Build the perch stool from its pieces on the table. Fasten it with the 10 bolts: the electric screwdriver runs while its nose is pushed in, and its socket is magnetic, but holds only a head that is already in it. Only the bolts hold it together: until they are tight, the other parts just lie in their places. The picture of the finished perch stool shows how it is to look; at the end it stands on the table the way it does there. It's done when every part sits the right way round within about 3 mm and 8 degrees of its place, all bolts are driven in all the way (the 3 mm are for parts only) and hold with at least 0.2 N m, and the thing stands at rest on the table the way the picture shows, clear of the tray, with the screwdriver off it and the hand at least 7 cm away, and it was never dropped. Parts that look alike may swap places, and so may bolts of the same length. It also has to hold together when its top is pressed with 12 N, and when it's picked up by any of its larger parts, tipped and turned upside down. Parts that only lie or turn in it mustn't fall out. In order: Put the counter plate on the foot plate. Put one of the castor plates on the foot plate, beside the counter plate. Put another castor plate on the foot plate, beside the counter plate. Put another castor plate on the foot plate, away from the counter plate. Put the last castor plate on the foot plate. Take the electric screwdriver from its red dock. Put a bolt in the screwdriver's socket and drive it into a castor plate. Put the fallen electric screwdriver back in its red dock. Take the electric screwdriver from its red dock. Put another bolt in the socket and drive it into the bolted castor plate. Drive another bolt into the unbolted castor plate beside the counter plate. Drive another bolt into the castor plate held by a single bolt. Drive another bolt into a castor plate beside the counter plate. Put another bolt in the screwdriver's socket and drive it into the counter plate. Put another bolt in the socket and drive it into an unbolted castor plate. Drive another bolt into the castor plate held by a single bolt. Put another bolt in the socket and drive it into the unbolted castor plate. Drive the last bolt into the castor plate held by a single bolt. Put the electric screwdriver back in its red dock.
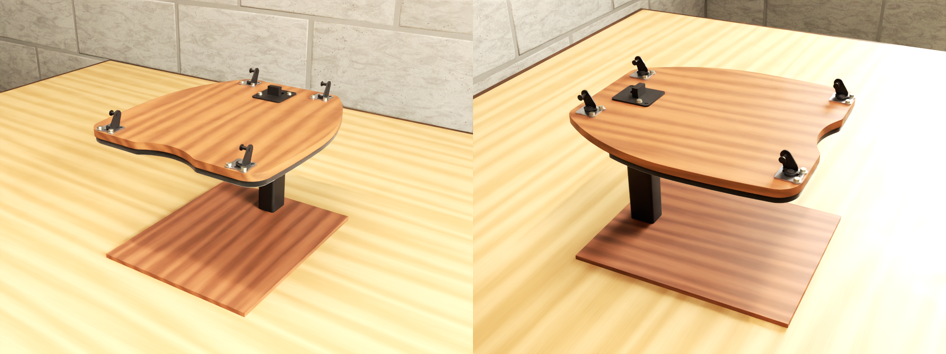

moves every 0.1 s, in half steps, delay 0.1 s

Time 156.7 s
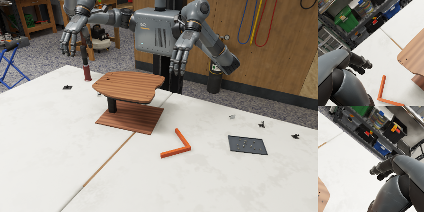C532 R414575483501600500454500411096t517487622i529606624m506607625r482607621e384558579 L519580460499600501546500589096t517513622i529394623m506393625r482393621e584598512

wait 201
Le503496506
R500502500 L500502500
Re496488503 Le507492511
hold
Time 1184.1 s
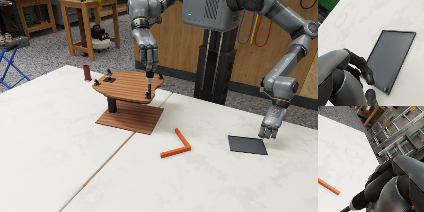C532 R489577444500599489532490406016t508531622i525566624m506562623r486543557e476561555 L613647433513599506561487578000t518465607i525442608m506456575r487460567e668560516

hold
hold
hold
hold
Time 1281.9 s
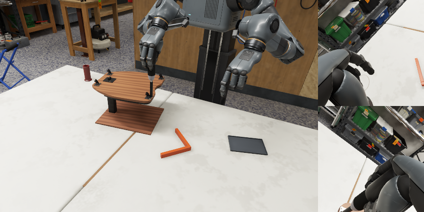C532 R491577449494599491449490415019t510529623i525566624m506564624r486543556e483567554 L559583417499600500567500575046t516496622i527411624m506456575r487459566e639573486

hold
hold
hold
hold
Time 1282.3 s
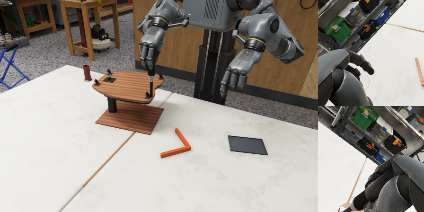C532 R491577449494599491449490415019t510529623i525566624m506564624r486543556e483567554 L559583417499600500567500575046t516496622i527411624m506456575r487459566e639573486

hold
R494524499e493500505
R496508500e482484502
R496490498e474472497
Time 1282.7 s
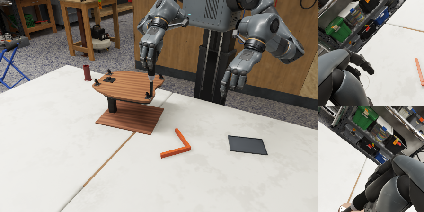C532 R491577449494600492448490415019t511530623i525566624m506564624r486543556e481566554 L559583416499600501567500575046t516496622i527411624m506456575r487459566e639573486

R496472500e470464494
R498460502
R500444502t508536484m500484492
R499452508e491476491
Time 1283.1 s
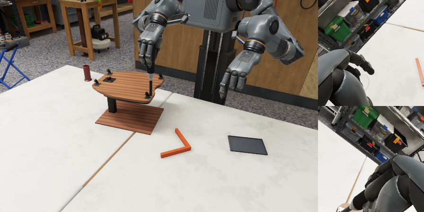C532 R490570448495600493448492415019t512529623i525566624m506564624r486543556e477559552 L559584416499600501567500575046t516496622i527411624m506456575r487459566e639573486

R494462513500502500500
R477468525500504500500
R461472541500506500500t507536484
R450476560500506500500
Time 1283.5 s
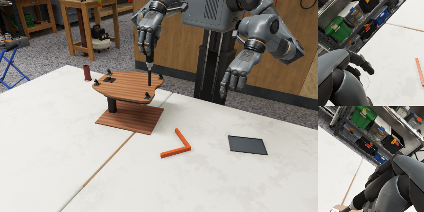C532 R487563453494600493447492416019t512529623i525566624m506564624r486543556e473558555 L559584416499600501567500575046t516496622i527411624m506456575r487459566e639573486

R442478573500508500500
R438484577500508500500
R436486577502508500500
R438488577502508500500e468510563
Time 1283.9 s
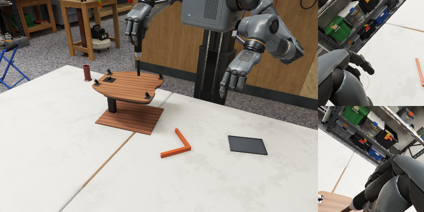C532 R474559468494600493442491419019t512529623i525566624m506564624r486543556e466562567 L559583416499600501567500575046t516496622i527411624m506456575r487459566e639573486

R438488581502508500500
R437492583502508498500t507535484
R435494583500508498500
R434498580500508500500
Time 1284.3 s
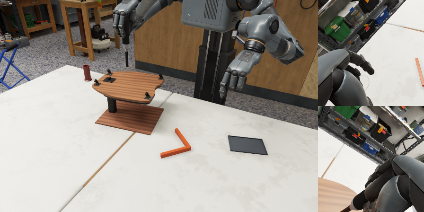C532 R460557486495600494437492423019t511530623i525566624m506564624r486543556e461565582 L559583416499600501567500575046t516496622i527411624m506456575r487459566e639573486

R434500576502508500500
R436500575502506500500
R436498575500506500500
R436500575500508500500
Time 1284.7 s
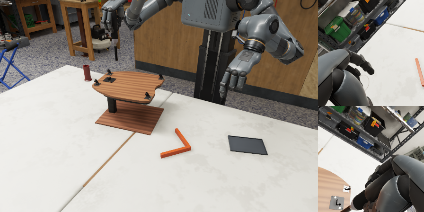C532 R445557503494600494433492426019t511530623i525566624m506564624r486543556e460568598 L559584416499600501567500575046t516496622i527411624m506456575r487459566e639573486

R434504576502508502500
R434512576502508502500
R438518577500508500500
R442522575500508500500
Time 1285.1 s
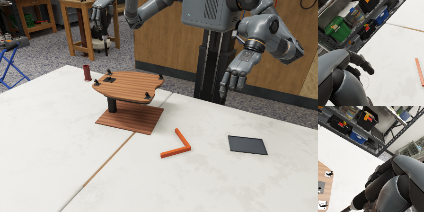C532 R430559520494600495429492430019t511530623i525566624m506564624r486543556e462570612 L559583416499600501567500575046t516496622i527411624m506456575r487459566e639573486

R444526574500508500500
R445530572500508500500
R443532569502508500500t507535484
R441532569502508500500e522502547
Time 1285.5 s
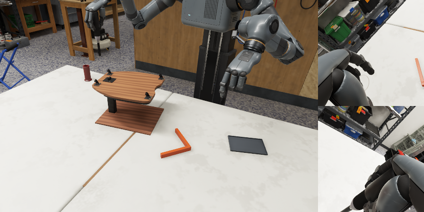C532 R418565536494600495425492434019t511530623i525566624m506564624r486543556e468573624 L559583416499600501567500575046t516496622i527411624m506456575r487459566e639573486

R439530569500508500500
R439528571500508500500t507535485
R440528573500508502500m500483492
R441528571500508502500
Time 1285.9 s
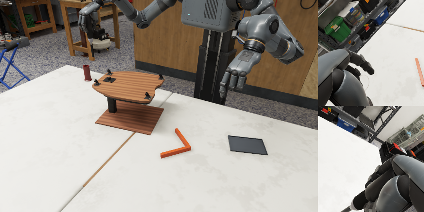C532 R404573552494600495421492439019t510530622i525566624m506564624r486543556e473573632 L559583416499600501567500575046t516496622i527411624m506456575r487459566e639572486

R441530571502508500500
R443532569502508500500
R448530564500508502500
R454524559500508502500
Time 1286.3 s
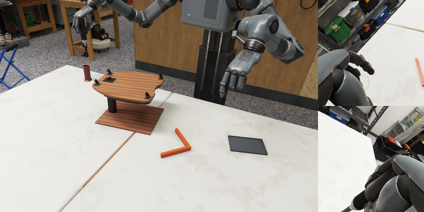C532 R391580567493600496418492443019t510530622i525566624m506564624r486543556e476573636 L559583416499600501567500575046t516496622i527411624m506456575r487459566e639572486

R461518552500508500500
R471512541500508500500
R476508531t508534485
R486504518502504500500
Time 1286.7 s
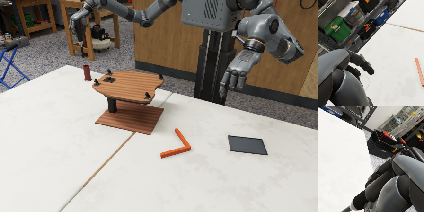C532 R382584578493600496415492448019t510530622i525566624m506564624r486543556e476573638 L559583416499600501567500575046t516496622i527411624m506456575r487459566e639572486

R495500507
R500498500500500502500
hold
R502496500
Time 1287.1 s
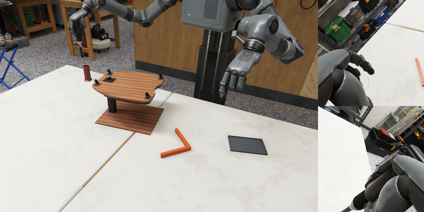C532 R381585580493600496414492449019t510530622i525566624m506564624r486543556e476573638 L559583416499600501567500575046t516496622i527411624m506456575r487459566e639572486

hold
hold
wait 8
R506504497
R515512494
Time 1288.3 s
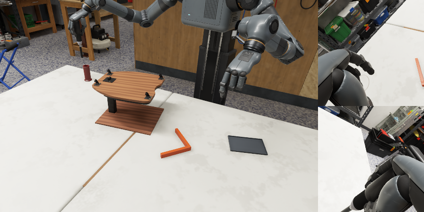C532 R381585580493600496414492449019t510530622i525566624m506564624r486543556e477573638 L559583416499600501567500575046t516496622i527411624m506456575r487459566e639572486

R517520494
R517528494500500498500
R513532496
R504532499
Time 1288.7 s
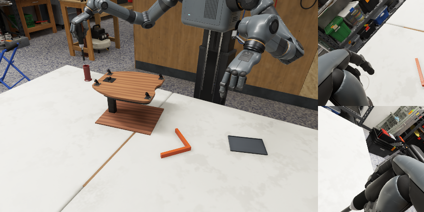C532 R384591578494600496414493449019t510530622i525566624m506564624r486543556e480576638 L559583416499600501567500575046t516496622i527411624m506456575r487459566e639572486

R500530500
R502530498
R502534498
R502540502
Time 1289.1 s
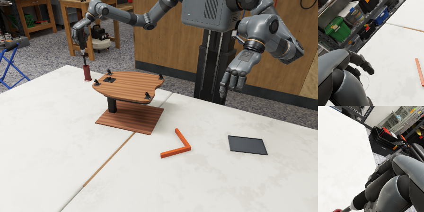C532 R385598578494600496415493449019t510530622i525566624m506564624r486543556e482578638 L559583416499600501567500575046t516496622i527411624m506456575r487459566e639572486

R502544502
R502546502
R502544502
R500538500
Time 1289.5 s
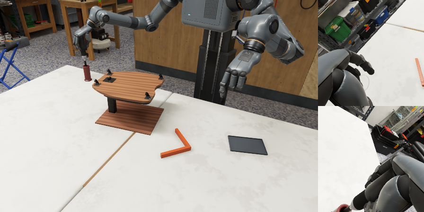C532 R385609578494600496414493449019t510530622i525566624m506564624r486543556e485580637 L559583416499600501567500575046t516496622i527411624m506456575r487459566e639572486

R500530500
R502524498
R502512500
R502502500
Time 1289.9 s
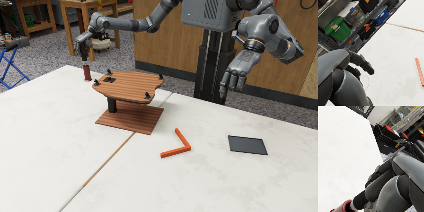C532 R385616578494600496414493449019t510530622i525566624m506564624r486543556e486582636 L559583416499600501567500575046t516496622i527411624m506456575r487459566e639572486

hold
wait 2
R500498500
R500502500
R500504500
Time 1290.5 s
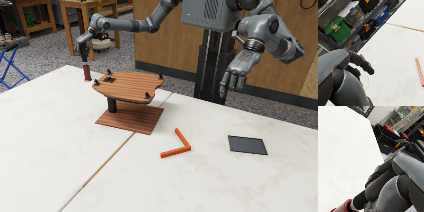C532 R385616578494600496414493449019t510530622i525566624m506564624r486543556e486582636 L559583416499600501567500575046t516496622i527411624m506456575r487459566e639572486

R502504500
R502504500
R502506500
R502506500
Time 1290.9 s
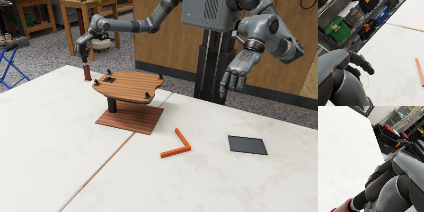C532 R385617578493600496414492449019t510530622i525566624m506564624r486543556e487582636 L559583416499600501567500575046t516496622i527411624m506456575r487459566e639572486

R500506500
R500504500
R500504498
R502504498
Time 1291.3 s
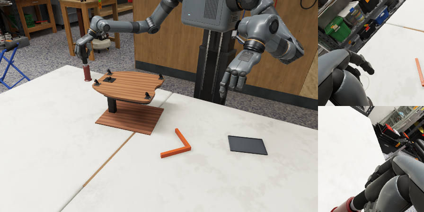C532 R385619578494600496414493449019t510530622i525566624m506564624r486543556e487582636 L559583416499600501567500575046t516496622i527411624m506456575r487459566e639572486

R502506498
R500506500
R500506500
R500498500
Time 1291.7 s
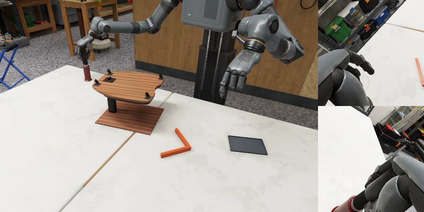C532 R385620578493600496414492449019t510530622i525566624m506564624r486543556e487583636 L559583416499600501567500575046t516496622i527411624m506456575r487459566e639572486

hold
hold
hold
hold
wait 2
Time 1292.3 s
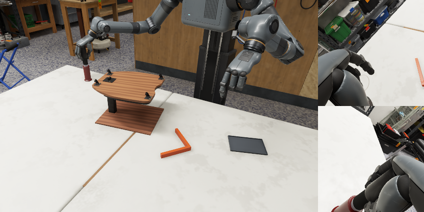C532 R385620578494600496414493449019t510529623i525566624m506564624r486543556e487583636 L559583416499600501567500575046t516496622i527411624m506456575r487459566e639572486

R500500498t505520494i499492498m500490496
Rt500502500i500499500m500499500
Rt500499500i500501500m500501500
Rt500499500i500502500m500502500
Rt500499500i500502500m500502500
Rt500499500i500503500m500502500
Rt503491500i501509501m500508500r500499503
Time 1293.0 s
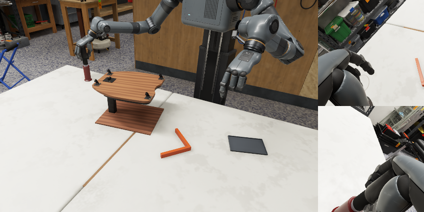C532 R385620578493600496414492449025t509526623i526569624m506567625r486543556e487583635 L559583416499600501567500575046t516496622i527411624m506456575r487459566e639572486

Rt506484500i502517500m500513500r500498506
Rt506481500i502524499m500517500r500498508
Rt504483500i502523499m500517500r500498506
Rt502490500i501511500m500511500r500499505
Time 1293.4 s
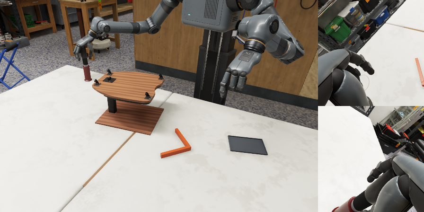C532 R385620578493600496415492449064t515508623i528593624m506584625r487540564e487583635 L559583416499600501567500575046t516496622i527411624m506456575r487459566e639572486

Ri500500501r500500503
Ri499494501
Ri499494500
hold
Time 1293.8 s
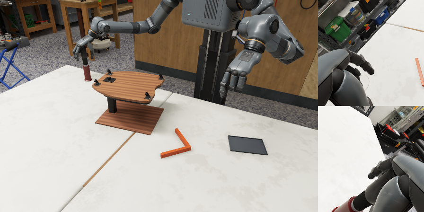C532 R385620578493600496414492449071t516503623i528592625m506590625r487540567e487583635 L559583416499600501567500575046t516496622i527411624m506456575r487459566e639572486

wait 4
R498500500
R498488500
R498470500
R500448500
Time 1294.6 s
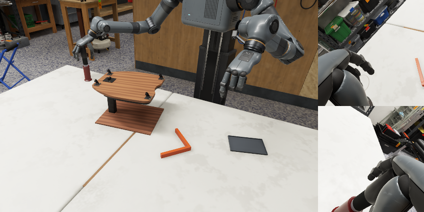C532 R385618578494600496414493449070t516503623i528590624m506590625r487540567e487582636 L559583416499600501567500575046t516496622i527411624m506456575r487459566e639572486

R502432500
R502422502
R502422500
R500426500
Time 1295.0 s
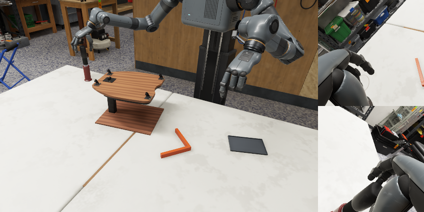C532 R385603578493600496414492449070t516503623i528590624m506590625r487540567e483579638 L559583416499600501567500575046t516496622i527411624m506456575r487459566e639572486

R498436500
R498448500
R500460500
R500474500
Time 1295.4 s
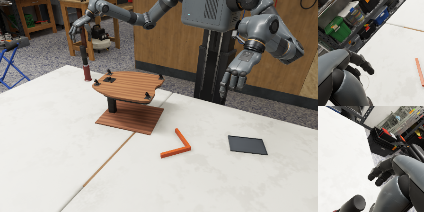C532 R385590578493600496414492449070t516503623i528590624m506590625r487540567e479575638 L559583416499600501567500575046t516496622i527411624m506456575r487459566e639572486

hold
hold
hold
hold
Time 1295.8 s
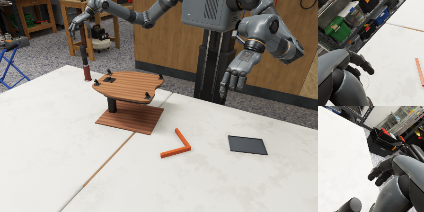C532 R385588578493600496414492449070t516503623i528590624m506590625r487540567e479575638 L559583416499600501567500575046t516496622i527411624m506456575r487459566e639572486

hold
hold
hold
hold
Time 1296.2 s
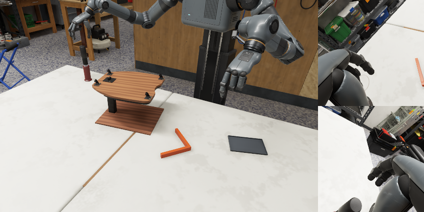C532 R385588578493600496414492449070t516503623i528590624m506590625r487540567e479575638 L559583416499600501567500575046t516496622i527411624m506456575r487459566e639572486

hold
hold
hold
hold
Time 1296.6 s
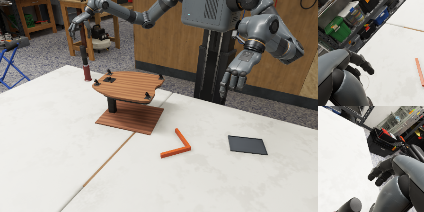C532 R385588578493600496414492449070t516503623i528590624m506590625r487540567e479575638 L559583416499600501567500575046t516496622i527411624m506456575r487459566e639572486

done
